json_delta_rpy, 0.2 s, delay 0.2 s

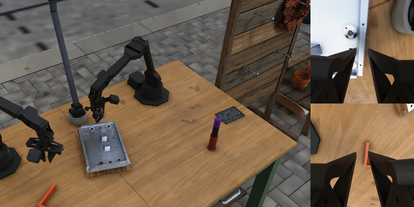R 323 -329 921, -1 0 -100, 80 60 -1, 23. L 144 35 842, -1 0 -100, -93 37 0, 23. Camera 1455 -764 2194, -58 52 -63, 63 77 7

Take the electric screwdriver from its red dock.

{"right": {"position": {"x": -0.3, "y": -0.3, "z": 0.0}}, "left": {"position": {"x": -0.1, "y": -0.4, "z": 1.1}, "rotation": {"roll": -0.2, "pitch": 0.0, "yaw": 0.0}, "grip": 0.33}}
